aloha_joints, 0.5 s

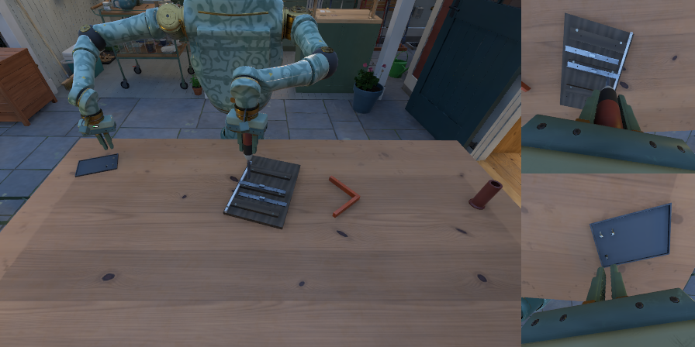R joints 44 82 -59 98 -124 81 -26, 387 -502 60, 0 0 -100, 33 -94 0, 11. L joints 91 16 -83 74 119 -113 -100, 554 66 190, 0 0 -100, -26 -96 0, 32. Torso joints 307. Base. Camera 1191 106 690, -72 0 -69, -1 100 1
[1.588, 0.271, -1.457, 1.300, 2.078, -1.972, -1.742, 0.29, 0.762, 1.431, -1.021, 1.713, -2.158, 1.418, -0.462, 0.10, 0.307, 0.000, 0.000, 0.000]

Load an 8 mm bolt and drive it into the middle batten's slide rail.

[1.554, 0.260, -1.474, 1.269, 2.026, -1.919, -1.788, 0.20, 0.760, 1.429, -1.023, 1.711, -2.159, 1.416, -0.462, 0.10, 0.309, 0.000, 0.000, 0.000]
